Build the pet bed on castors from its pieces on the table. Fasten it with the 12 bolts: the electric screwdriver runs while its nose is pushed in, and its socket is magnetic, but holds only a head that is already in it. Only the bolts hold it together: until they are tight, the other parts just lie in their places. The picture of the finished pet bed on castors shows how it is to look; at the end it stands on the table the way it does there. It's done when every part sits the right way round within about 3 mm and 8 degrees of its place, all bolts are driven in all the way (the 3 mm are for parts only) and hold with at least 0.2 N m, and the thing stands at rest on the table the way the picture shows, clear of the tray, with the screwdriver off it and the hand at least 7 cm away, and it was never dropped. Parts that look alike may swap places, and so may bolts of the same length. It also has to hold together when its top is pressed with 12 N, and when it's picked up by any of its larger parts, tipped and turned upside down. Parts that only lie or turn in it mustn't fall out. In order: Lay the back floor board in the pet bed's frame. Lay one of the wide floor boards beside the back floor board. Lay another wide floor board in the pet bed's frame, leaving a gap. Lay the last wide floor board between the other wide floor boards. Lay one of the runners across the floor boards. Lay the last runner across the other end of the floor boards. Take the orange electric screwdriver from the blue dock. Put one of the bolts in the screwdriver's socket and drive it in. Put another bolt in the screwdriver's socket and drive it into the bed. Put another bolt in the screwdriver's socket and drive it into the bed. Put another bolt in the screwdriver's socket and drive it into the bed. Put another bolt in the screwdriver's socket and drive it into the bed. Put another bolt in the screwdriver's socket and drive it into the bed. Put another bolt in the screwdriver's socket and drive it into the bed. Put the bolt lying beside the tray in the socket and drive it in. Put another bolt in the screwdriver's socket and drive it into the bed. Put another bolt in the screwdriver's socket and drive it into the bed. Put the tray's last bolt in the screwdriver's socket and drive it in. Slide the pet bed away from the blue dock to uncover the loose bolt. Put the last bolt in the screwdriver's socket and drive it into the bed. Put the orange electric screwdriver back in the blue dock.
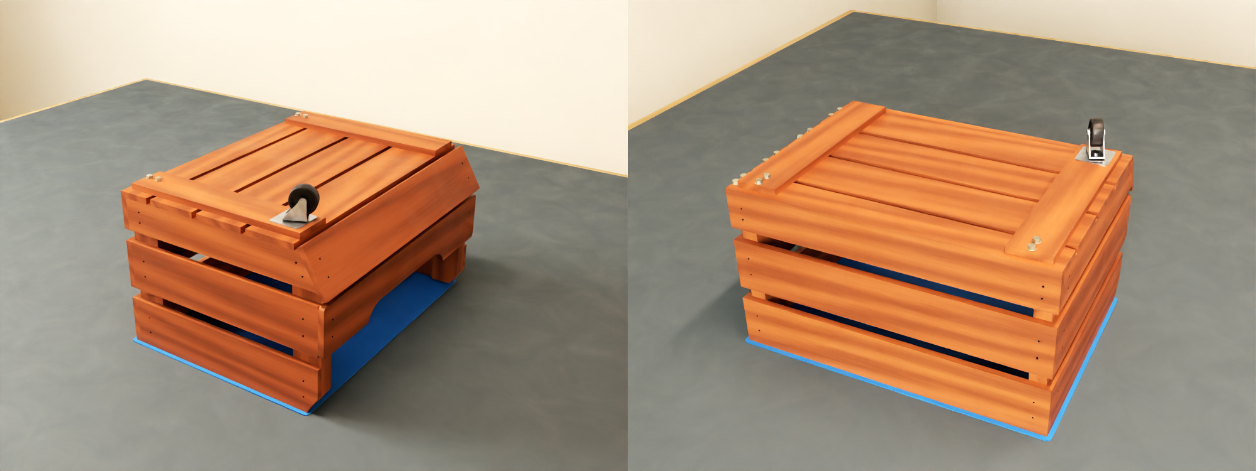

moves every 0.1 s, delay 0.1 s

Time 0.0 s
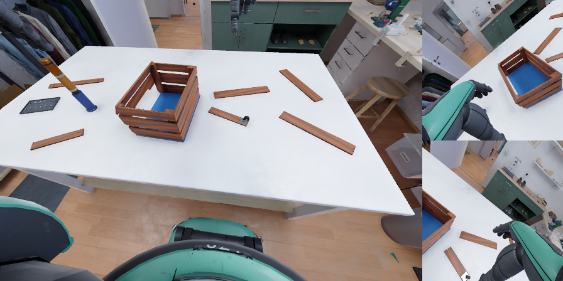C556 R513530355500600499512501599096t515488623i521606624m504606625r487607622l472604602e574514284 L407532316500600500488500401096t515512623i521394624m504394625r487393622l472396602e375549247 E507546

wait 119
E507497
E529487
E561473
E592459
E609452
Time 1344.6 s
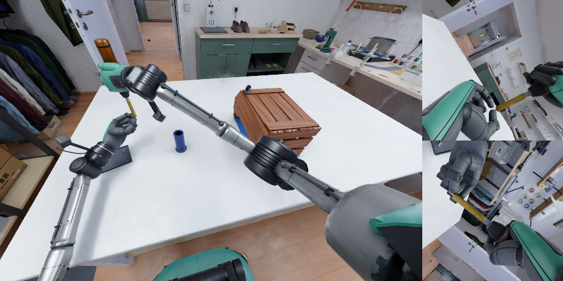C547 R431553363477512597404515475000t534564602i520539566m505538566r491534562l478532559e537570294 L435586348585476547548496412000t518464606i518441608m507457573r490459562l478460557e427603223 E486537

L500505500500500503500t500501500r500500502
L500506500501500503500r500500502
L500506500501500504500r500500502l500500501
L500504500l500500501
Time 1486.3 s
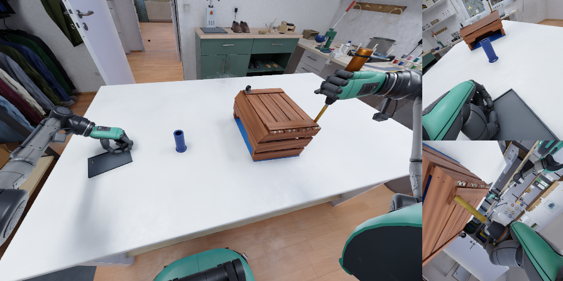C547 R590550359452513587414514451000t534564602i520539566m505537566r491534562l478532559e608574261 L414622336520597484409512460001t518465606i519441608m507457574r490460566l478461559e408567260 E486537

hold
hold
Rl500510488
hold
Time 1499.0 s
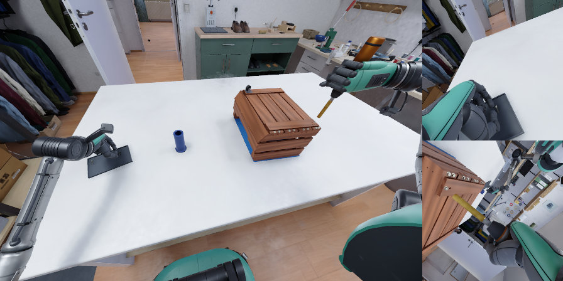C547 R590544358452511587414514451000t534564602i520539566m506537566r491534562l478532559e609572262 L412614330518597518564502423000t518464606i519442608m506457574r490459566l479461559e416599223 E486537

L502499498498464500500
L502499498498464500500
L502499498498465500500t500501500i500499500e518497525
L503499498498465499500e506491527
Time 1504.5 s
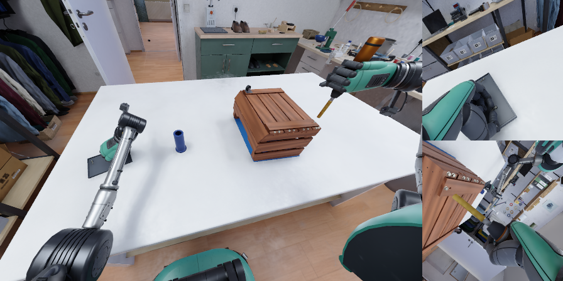C547 R590544358452511587414514451000t534565602i520539566m506538566r491534562l478532559e609572262 L411622333491597521590499543001t518465606i518441608m506457574r490459566l479461559e437593250 E486537

Li499500500
hold
Ri500507490
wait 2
Li500499500
hold
L500501500t500497500i500503500
Lt500496500i500504500
L500500500i500504501
Li501504500
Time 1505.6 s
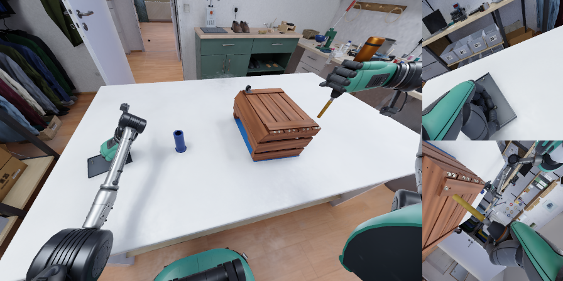C547 R590544358452511587414514451000t534564602i520539566m506538566r491534562l478532559e609572262 L411622333491597521590500543000t518461606i519444608m506457574r490459566l479461559e437593250 E486537

Rl500508490 Li501504500
Lt500498501i501504500
Lt500497500i500503500
Lt500500499i500501500
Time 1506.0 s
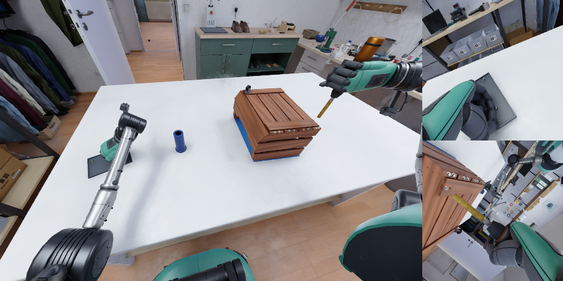C547 R590544358452511587414514451000t534564602i520539566m506538566r491534562l478532559e609572262 L411622333491597521590499543000t518460607i519447608m506457574r490459566l479461559e437593250 E486537

Lt500498498i500503498m500500498r500500498l500499498
Li500503497m500500497r500500497l501500497
Rl501507489 Lt501496499i501504498m500500497l501500497
Li501504498m500500497r500500497l501500498
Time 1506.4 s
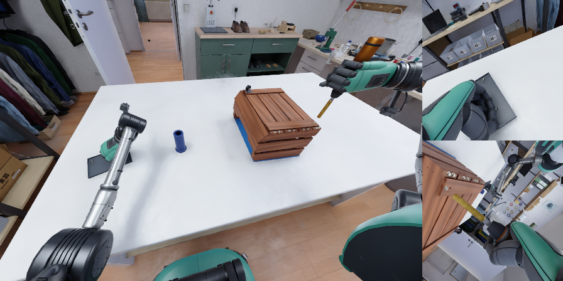C547 R590544358452511587414514451000t534564602i520539566m506538566r491534562l478532559e609572262 L411622333491597521590499543000t517461606i519448608m506456572r490459563l479461557e438593250 E486537

Lm500500497r500500497l500500498
Lt500497498m500500497l500500498
Ri501508491 Lm500500497r500500497l500500498
Rl500507489 Lm500500497l500499498
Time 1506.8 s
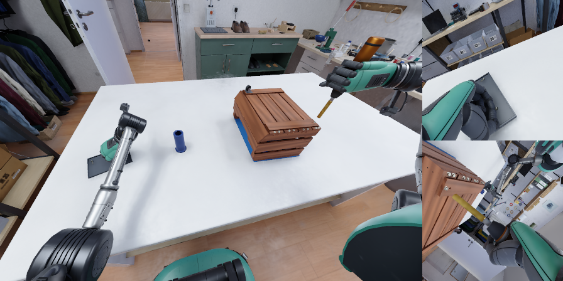C547 R590544358452511587414514451000t534564602i520539566m506538566r491534562l478532559e609572262 L411622333491597521590499543000t518460606i519448608m506456568r490460560l479461554e438593250 E486537

Lm500500497r500499498
Lm500499498l500499499e522502500
Lm500499498r500499499l500499499
Lr500499499
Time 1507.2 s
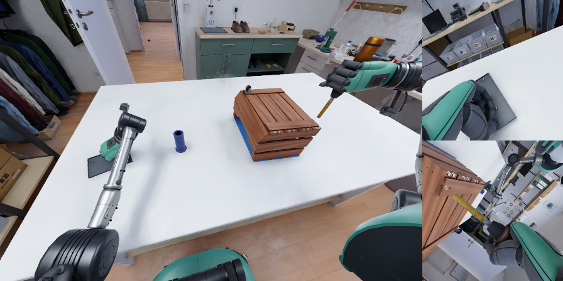C547 R590544358452511587414514451000t534565602i520539566m506538566r491534562l478532559e609572262 L412622333491597521591499543000t518461606i519448608m506456565r490459558l478459553e443593250 E486537

hold
hold
Rm499510492
hold
hold
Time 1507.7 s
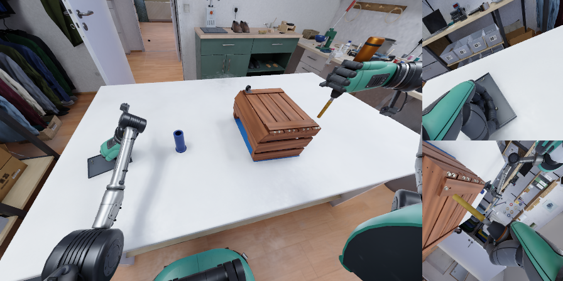C547 R590544358452511587414514451000t534565602i520539566m505537566r491534562l478532559e609572262 L411622333491597521590500543000t518461606i519448608m506455564r490458558l478459552e443593250 E486537

hold
hold
Rr499510492
hold
Rm500510493l501507489
hold
hold
Ri500507490
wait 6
Lt500497499
hold
hold
hold
Rr498510493
R496497500
R489494500 L499499500e495500500
R479489500499501499500r499510493l500507489e500501499 L499496499
